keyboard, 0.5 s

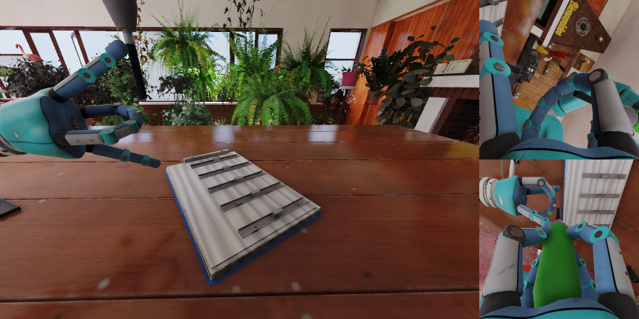R -130 -108 231, 0 100 1, 98 0 -22, 26, tips 0 -20 122, 20 0 122, 0 19 122, -21 0 122. L -139 44 232, 92 -2 40, -39 -25 89, 0, tips 0 6 111, 83 0 119, 0 -5 111, -83 0 119. Base. Head -24 25. Camera 213, 0 42 91, 100 0 0

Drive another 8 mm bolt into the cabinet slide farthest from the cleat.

R> q6 x15 thumb 0 0 -1 index -1 0 -1 L> r2 middle 0 -1 0
